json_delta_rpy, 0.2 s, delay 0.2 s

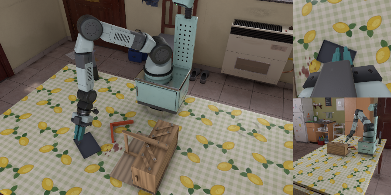R 451 -278 818, 56 -1 -83, -2 -100 0, 13. Camera 1009 379 1735, -69 -33 -64, -42 91 -2

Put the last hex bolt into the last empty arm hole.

{"arm": {"position": {"x": -0.5, "y": -0.8, "z": -3.0}}}
